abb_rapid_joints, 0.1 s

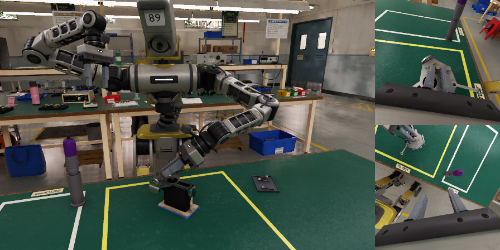R joints 143 64 -99 128 -60 100 17, 307 -230 1138, 24 1 -97, 72 -67 18, 52. L joints 65 38 -82 95 -72 39 -51, 462 -8 874, 8 -82 -57, -100 -6 -4, 14. Torso joints 377. Base. Camera 1174 -16 1234, -95 10 -28, 11 99 -1
T_ROB_R: MoveAbsJ [143.4,63.6,-98.9,127.6,-59.9,99.9,17.2], vmax, fine, tool0;
T_ROB_R: g_MoveTo 51.9;
T_ROB_L: MoveAbsJ [65.0,38.4,-82.0,95.5,-72.0,38.7,-51.2], vmax, fine, tool0;
T_ROB_L: g_MoveTo 13.6;
Set_torso [377.2];
Set_base [0.0,0.0,0.0];

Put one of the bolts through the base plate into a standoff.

T_ROB_L: MoveAbsJ [64.5,38.1,-82.0,95.0,-72.0,38.5,-51.7], vmax, fine, tool0;
T_ROB_L: g_MoveTo 8.7;
